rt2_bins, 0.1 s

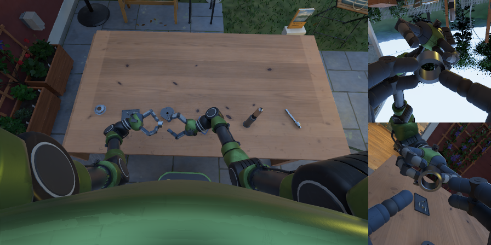R 395 91 208, 8 100 1, 72 -6 69, 41, tips 0 -28 134, 12 29 136, -12 29 136. L 400 139 211, -7 -100 1, 97 -7 24, 22, tips 0 19 127, 12 -21 131, -12 -20 131. Base. Camera 89 3 1045, 36 1 -93, 3 -100 0

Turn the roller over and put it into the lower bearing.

0 128 133 128 131 127 126 173 128 128 127 128 128 128 128 128 128 128 128 128 128 128 128 240 128 128 128 128 128 128 128 128 128 128 128 128
